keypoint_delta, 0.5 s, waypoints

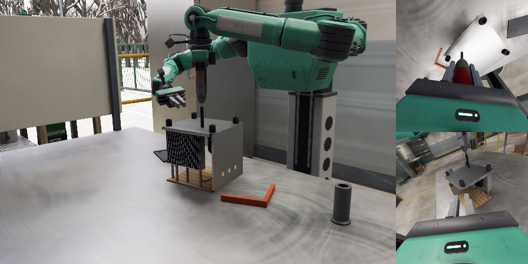R -72 216 1341, 45 24 -86, -89 11 -43, 14. L 6 134 1080, 0 100 -1, 4 1 100, 34. Camera 438, -1 24 97, 100 3 0

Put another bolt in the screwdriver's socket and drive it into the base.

R493508497507523513510544521 L500506499499499491500500511
